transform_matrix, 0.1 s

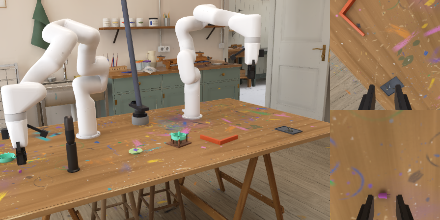R 374 -676 63, 6 0 -100, 99 -15 6, 32. L 489 398 310, 0 0 -100, -82 57 0, 28. Camera 1656 -730 516, -85 46 -24, 48 88 -3
right matrix: 0.150 0.987 0.061 0.374 0.989 -0.150 -0.004 -0.676 0.005 0.061 -0.998 0.063; gripper: 0.032
left matrix: -0.575 -0.818 0.001 0.489 -0.818 0.575 -0.001 0.398 0.000 -0.001 -1.000 0.310; gripper: 0.028

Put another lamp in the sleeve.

right matrix: 0.147 0.987 0.065 0.375 0.989 -0.147 -0.008 -0.676 0.001 0.066 -0.998 0.047
left matrix: -0.575 -0.818 0.001 0.489 -0.818 0.575 -0.002 0.398 0.001 -0.001 -1.000 0.310
